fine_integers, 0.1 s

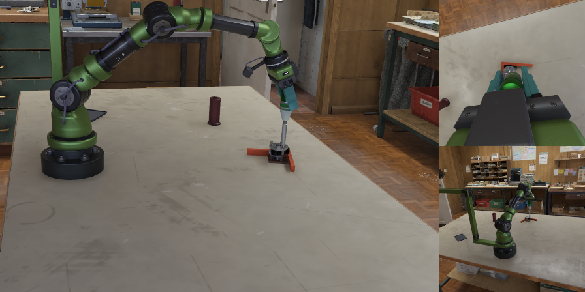R 611 -51 184, 38 -1 -93, -3 -100 0, 41. Camera -49 -1558 633, 27 90 -34, 96 -27 5
61056,-5111,18363,30792,-396,6025,4081

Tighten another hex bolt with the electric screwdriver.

61058,-5115,18464,30836,-399,6020,101
